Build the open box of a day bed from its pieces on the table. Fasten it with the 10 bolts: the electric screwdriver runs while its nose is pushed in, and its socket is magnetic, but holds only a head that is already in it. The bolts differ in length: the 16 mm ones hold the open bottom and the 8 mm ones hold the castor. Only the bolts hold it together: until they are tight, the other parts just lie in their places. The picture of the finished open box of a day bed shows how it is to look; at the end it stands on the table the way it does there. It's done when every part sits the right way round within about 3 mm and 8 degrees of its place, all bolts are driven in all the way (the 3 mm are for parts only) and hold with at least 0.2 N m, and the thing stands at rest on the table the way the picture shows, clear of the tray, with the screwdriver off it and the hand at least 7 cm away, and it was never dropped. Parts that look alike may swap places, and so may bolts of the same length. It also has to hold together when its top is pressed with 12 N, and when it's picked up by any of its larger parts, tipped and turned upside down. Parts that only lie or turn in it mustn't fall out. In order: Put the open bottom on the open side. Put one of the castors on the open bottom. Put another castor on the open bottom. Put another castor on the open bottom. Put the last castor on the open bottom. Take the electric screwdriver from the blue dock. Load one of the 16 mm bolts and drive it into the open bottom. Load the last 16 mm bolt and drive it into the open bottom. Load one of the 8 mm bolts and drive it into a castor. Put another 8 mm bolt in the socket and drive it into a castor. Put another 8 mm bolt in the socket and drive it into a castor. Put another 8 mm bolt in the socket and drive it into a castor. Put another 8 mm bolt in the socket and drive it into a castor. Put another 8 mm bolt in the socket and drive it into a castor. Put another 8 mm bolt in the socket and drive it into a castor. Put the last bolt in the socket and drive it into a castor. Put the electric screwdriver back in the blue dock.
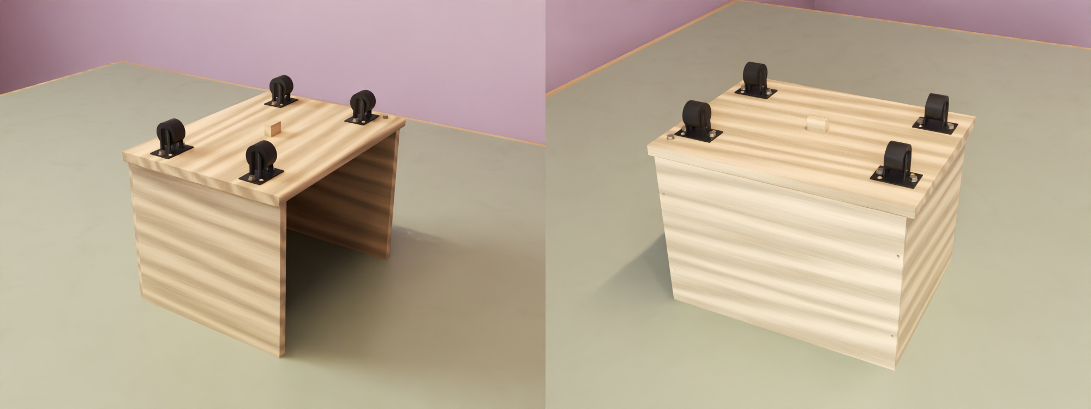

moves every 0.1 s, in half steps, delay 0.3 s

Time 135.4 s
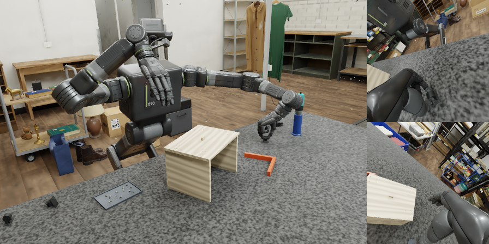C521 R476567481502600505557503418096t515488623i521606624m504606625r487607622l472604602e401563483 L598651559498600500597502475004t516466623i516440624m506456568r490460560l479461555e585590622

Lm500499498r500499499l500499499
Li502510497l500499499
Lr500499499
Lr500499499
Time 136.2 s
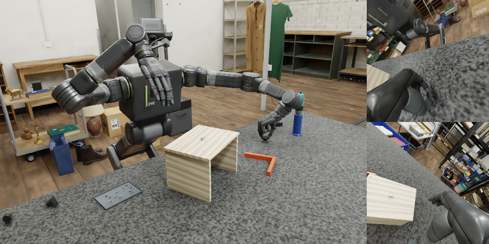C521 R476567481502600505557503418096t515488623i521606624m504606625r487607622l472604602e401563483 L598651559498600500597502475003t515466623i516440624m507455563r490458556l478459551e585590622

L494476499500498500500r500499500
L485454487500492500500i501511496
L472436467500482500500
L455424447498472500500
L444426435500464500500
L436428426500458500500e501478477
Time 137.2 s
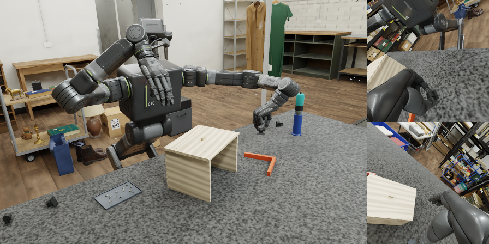C521 R476567481502600504557503418096t515488623i521606624m504606625r487607622l472604602e401563483 L589634548498600500600502498003t515466623i516440624m507455563r490457556l478458551e586585619

L431434423500456500500
L433432421500456500500
L433434421500456500500
L432430419498456500500e487460450
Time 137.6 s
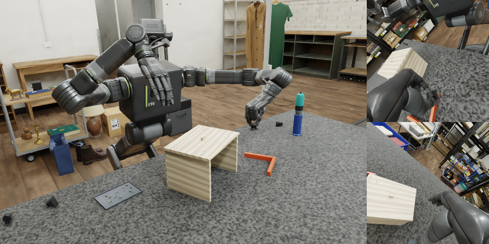C521 R476567481502600505557503418096t515488623i521606624m504606625r487607622l472604602e401563483 L577621534498600499597502526003t515466623i516440624m507455563r490457556l478458551e585581613

L433430421498458500500
L433436423498458500500
L434444425498458500500
L437464428498458500500e472462449
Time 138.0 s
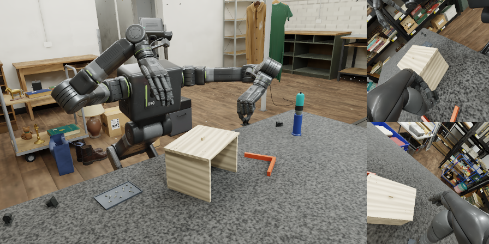C521 R476567481502600505557503418096t515488623i521606624m504606625r487607622l472604602e401563483 L565608520498600500585502553003t515466623i516440624m507455563r490457556l478458551e583574604

L444486433498462500500
L457508446500470498500
L471524463500480498500
L487524480498488500500
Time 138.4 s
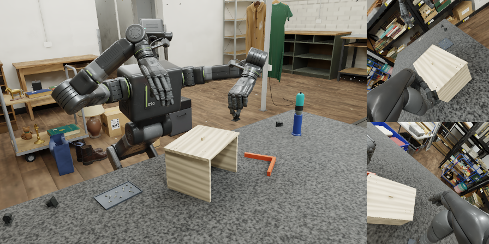C521 R476567481502600505557503418096t515488623i521606624m504606625r487607622l472604602e401563483 L552598507498600499567502574003t515466623i516440624m507455563r490457556l478458551e578567593

L495520495
L498510502
hold
hold
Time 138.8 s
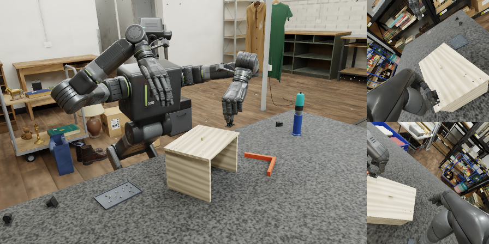C521 R475567481502600505557503418096t515488623i521606624m504606625r487607622l472604602e401562483 L545601500499600499555501583003t515466623i516440624m507455563r490457556l478458551e575565588

hold
hold
L500498502
hold
hold
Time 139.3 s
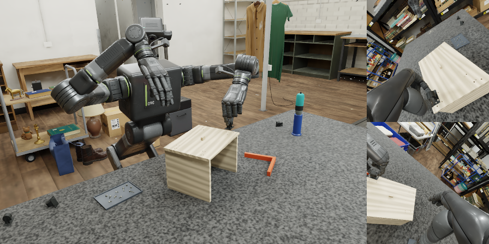C521 R475567481502600505557503418096t515488623i521606624m504606625r487607622l472604602e401562483 L545603499499600498554502584003t515466623i516440624m507455563r490457556l478458551e575566588

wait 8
L499500504
L499502504
L497504507
L495506507498498502500
L494506508
L493506506
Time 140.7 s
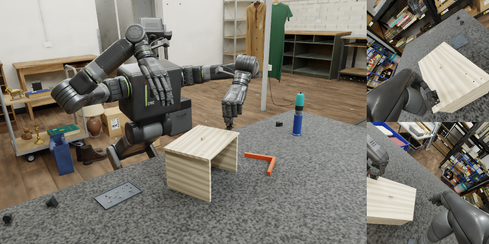C521 R475567481502600505557503418096t515488623i521606624m504606625r487607622l472604602e401562483 L545603500499600498554502584003t515466623i516440624m507455563r490457556l478458551e576566588

L493506506498500500500
L493508506498498502500
L495508505
L497508505
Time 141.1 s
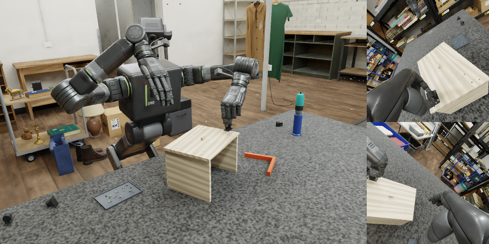C521 R475567481502600505557503418096t515488623i521606624m504606625r487607622l472604602e401562483 L544605501498600498554503584003t515466623i516440624m507455563r490457556l478458551e576567589

L498508502e502498502
L500506500
L500504498
L500500498498500500500
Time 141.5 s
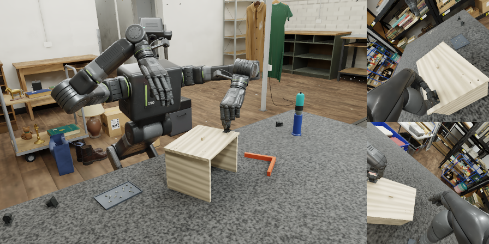C521 R475567481502600505557503418096t515488623i521606624m504606625r487607622l472604602e401562483 L543607501497600497553504585003t515466623i516440624m507455563r490457556l478458551e577569590

L498502500
L500502500
L500502500
L500504498
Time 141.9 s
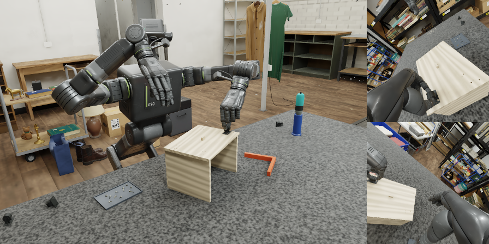C521 R475567481502600505557503418096t515488623i521606624m504606625r487607622l472604602e401563483 L543608500497600497553505585003t515466623i516441624m507455563r490457556l478458551e577568590

hold
L498498502
hold
hold
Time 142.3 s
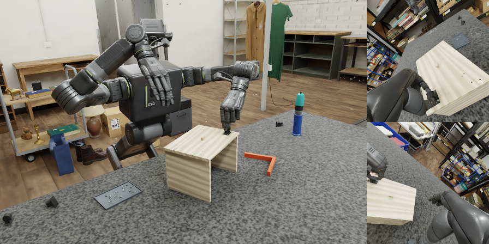C521 R476567481502600505557503418096t515488623i521606624m504606625r487607622l472604602e401563483 L543609500496600497553505585003t515466623i516441624m507455563r490457556l478458551e577569590

hold
hold
hold
hold
hold
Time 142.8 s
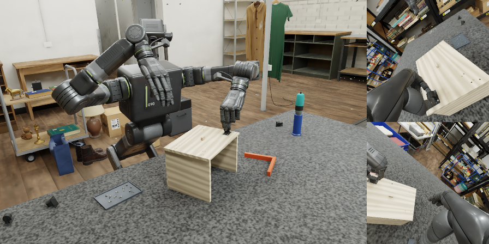C521 R476567481502600505557503418096t515488623i521606624m504606625r487607622l472604602e401563483 L543609500497600497553505585003t515466623i516441624m507455563r490457556l478458551e577569590

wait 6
Lt501490497i502509497
Lt500496499i500504499
Lt500501500i500499500
Lt500501500
Lt500502500i500498500
Lt500502500i500498500
Lt500504500i500496500
Lt500509500i499492500m500502503r500502503l500501501
Lt500508501i499492501m500502507r500501505l501502505
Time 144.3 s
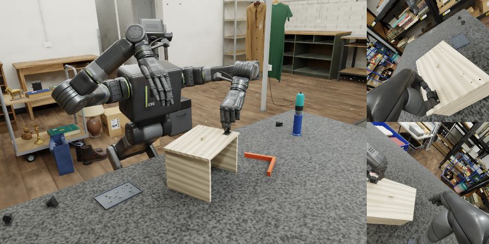C521 R475567481502600505557503418096t515488623i521606624m504606625r487607622l472604602e401563483 L543609500497600497553505585007t515468624i516439624m507455563r490457556l478458551e577569590

Li499494501m500502508r500501505l501503506
Lt500503501i500497501m500500506r500501506l501502505
Lt500501500i500498500m500499504r500501505l500500504
Lm500500502r500501504
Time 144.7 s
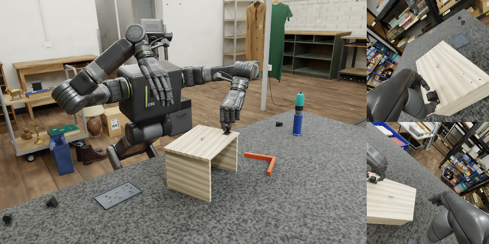C521 R475567481502600505557503418096t515488623i521606624m504606625r487607622l472604602e401563483 L543609500497600497553505585018t515477624i515430625m507457568r490458560l479460554e577569590

Lm500500502
Lm500499502
L500490502
L500480502
L500466502
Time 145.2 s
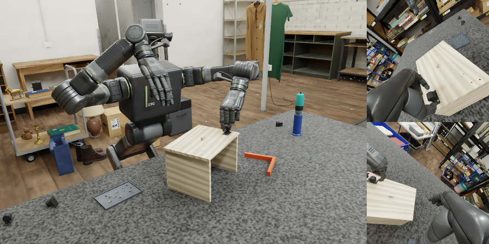C521 R475567481502600505557503418096t515488623i521606624m504606625r487607622l472604602e401563483 L543609500497600497553505585021t515478624i515428625m507457573r490460566l479461559e577569590

L499456504
L501454504
L500460502
L500476502
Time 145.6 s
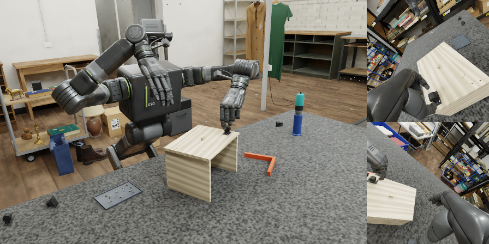C521 R476567481502600505557503418096t515488623i521606624m504606625r487607622l472604602e401563483 L543606500496600497553505585022t515478624i515428625m507456575r490460566l479461559e577568590

L498488502
hold
hold
hold
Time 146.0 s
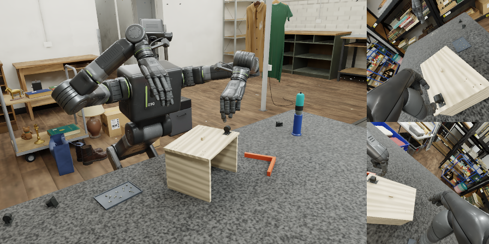C521 R475567481502600505557503418096t515488623i521606624m504606625r487607622l472604602e401563483 L543599500497600497553505585022t515478624i515428625m507456575r490460566l479461559e576565589

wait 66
L501492504t500502500i500499500
L501482506500498500500
L509474514500494502500t500503500i500497500
L521476530503486503500i500498500
L538490551503476505500e523492556
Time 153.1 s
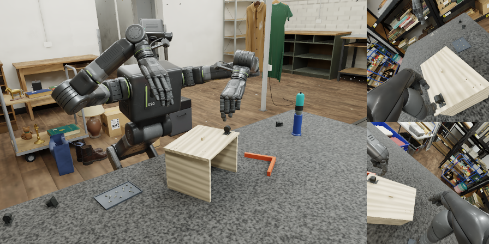C521 R475567481502600505557503418096t515488623i521606624m504606625r487607622l472604602e401563483 L543598500496600497553505585023t515479624i515427625m507456575r490460566l479461559e576564589

L551508571504466507500
L557522579504462509500
L557528581505460511500
L559530581505458511500
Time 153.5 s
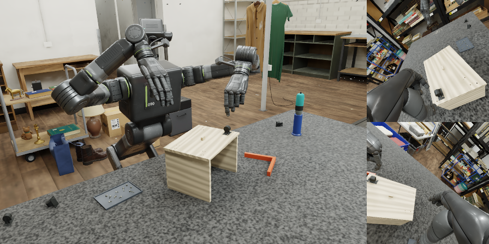C521 R475567481502600505557503418096t515488623i521606624m504606625r487607622l472604602e401563483 L547595507494600498543504590026t515481624i515425625m507456575r490460566l479461559e578563594

L559530581503458512500e517516603
L560530583503460512500
L558528583501460512500
L558532583501460512500
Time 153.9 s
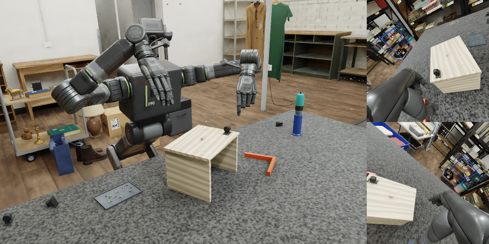C521 R476567481502600505557503418096t515488623i521606624m504606625r487607622l472604602e401563483 L557601524488599498517504599026t515481624i515425625m507456575r490460566l479461559e584566613

L558534583500460510500
L560534585500460510500
L558532583500460510500
L558528583498460511500
